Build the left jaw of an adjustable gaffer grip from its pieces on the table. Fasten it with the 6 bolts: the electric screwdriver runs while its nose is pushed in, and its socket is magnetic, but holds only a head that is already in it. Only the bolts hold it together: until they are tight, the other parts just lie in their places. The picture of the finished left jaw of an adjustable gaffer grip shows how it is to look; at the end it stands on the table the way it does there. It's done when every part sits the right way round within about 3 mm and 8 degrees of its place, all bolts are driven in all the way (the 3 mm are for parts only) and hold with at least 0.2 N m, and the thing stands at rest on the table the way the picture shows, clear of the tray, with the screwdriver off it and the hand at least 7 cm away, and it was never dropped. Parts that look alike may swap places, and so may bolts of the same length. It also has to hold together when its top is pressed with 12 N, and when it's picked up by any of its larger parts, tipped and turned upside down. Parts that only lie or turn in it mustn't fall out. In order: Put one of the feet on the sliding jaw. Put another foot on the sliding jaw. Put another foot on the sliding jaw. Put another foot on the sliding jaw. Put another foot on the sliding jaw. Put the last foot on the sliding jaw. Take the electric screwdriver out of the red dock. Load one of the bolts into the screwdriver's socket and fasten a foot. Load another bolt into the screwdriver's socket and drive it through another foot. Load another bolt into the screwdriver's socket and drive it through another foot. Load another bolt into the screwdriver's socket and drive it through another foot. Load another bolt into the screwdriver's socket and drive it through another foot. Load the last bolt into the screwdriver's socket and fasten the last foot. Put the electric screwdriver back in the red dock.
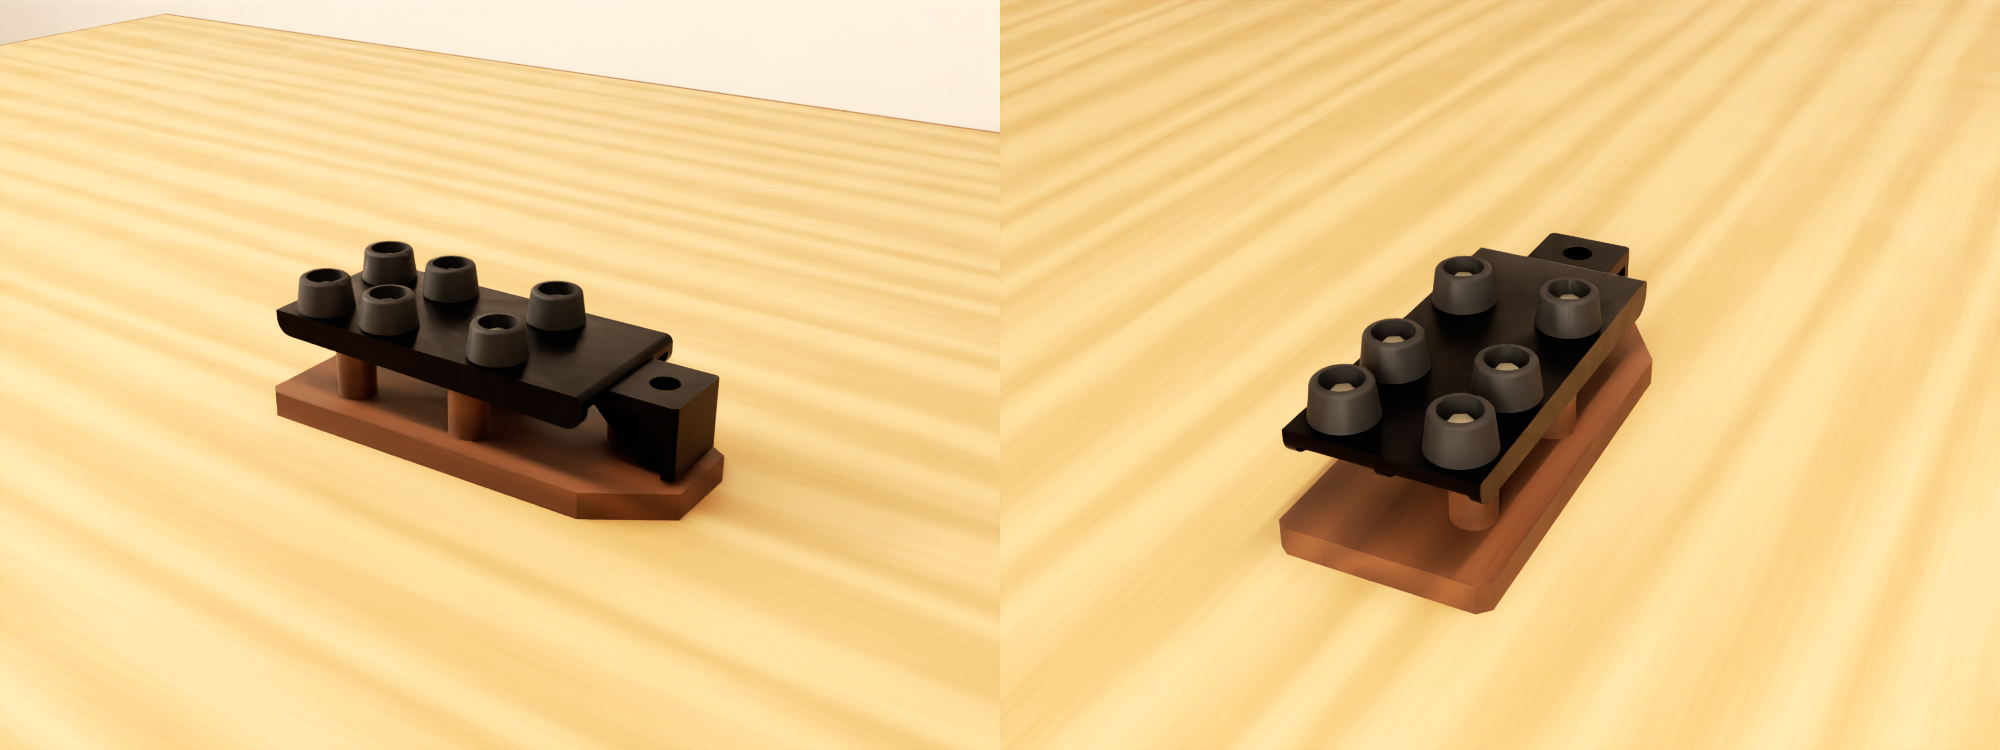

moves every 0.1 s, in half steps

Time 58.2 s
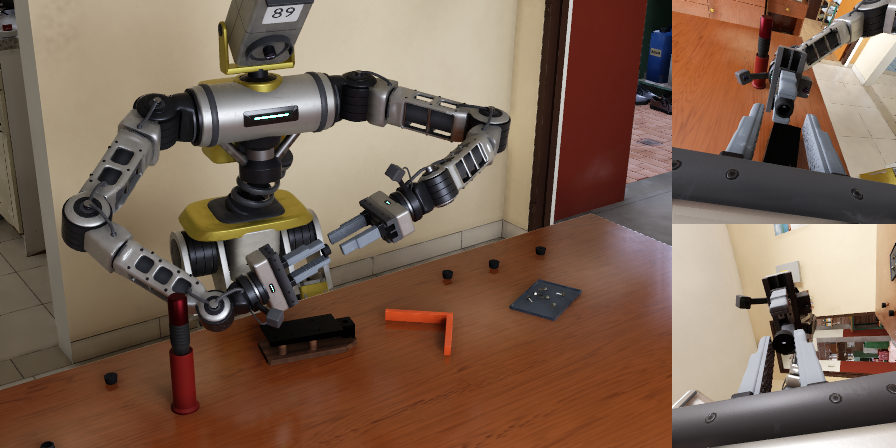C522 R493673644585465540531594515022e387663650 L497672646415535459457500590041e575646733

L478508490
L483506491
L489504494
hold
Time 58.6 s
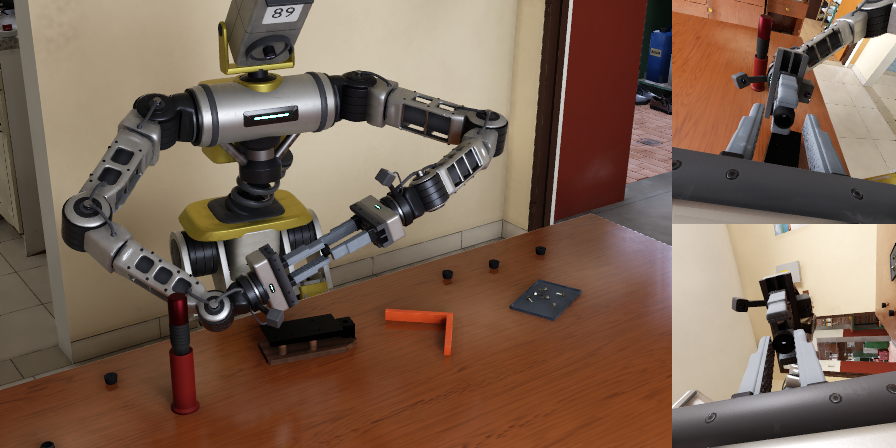C522 R493673644585465540531594515022e387663650 L493673644415535460457500590041e573647730

L498500500
L500500500500500500475
hold
L500500500
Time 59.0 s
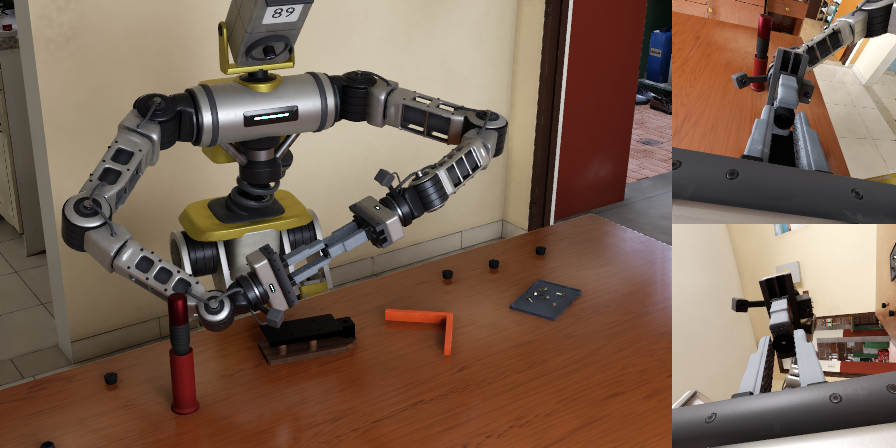C522 R493673644585465540531594515022e387663650 L493673644415535460457500590021e573647730

hold
hold
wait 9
R500500500500498500520
hold
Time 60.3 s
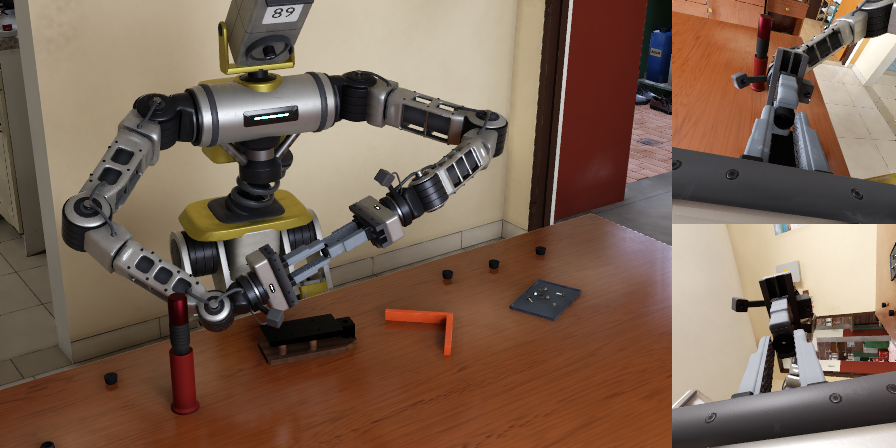C522 R493673644585465540531594515024e387663650 L493673644415535459457500590021e573647730

R500500500500500500500
R500500500
hold
hold
R496502497
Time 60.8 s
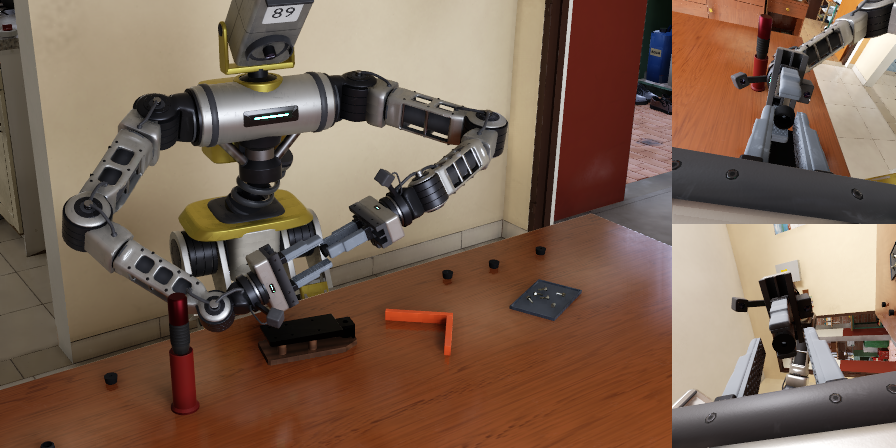C522 R493673644585465540531594515042e387663650 L493673644415535459457500590021e573647730

R483508493
R470514488e485492501 L504500503
R455516489 L515498507
R448518496491502504500 L520500510499502494500
